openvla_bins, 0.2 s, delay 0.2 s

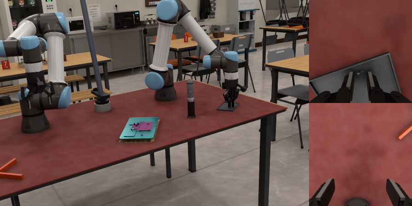R -518 1 1582, 6 95 30, -86 20 -47, 81. L 445 1 2029, 7 95 31, -73 26 -63, 21. Camera 1427, -6 -95 -30

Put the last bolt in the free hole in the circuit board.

128 128 128 128 128 128 241 128 127 128 128 128 128 63
